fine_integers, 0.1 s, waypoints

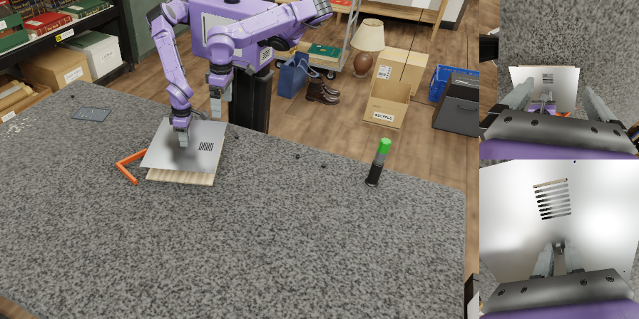R 530 102 83, 1 0 -100, 91 42 1, 24. L 519 265 287, 0 0 -100, 97 26 0, 94. Base. Camera 1345 838 919, -65 -40 -65, -53 85 1
53029,10197,8252,16828,26465,63,2365,51893,26463,28726,-19091,-24937,68,9400,0,0,0

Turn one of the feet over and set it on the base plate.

52977,10229,9665,16800,26513,-14,2365,51939,26419,28699,-18895,-25022,19,9400,4,0,8
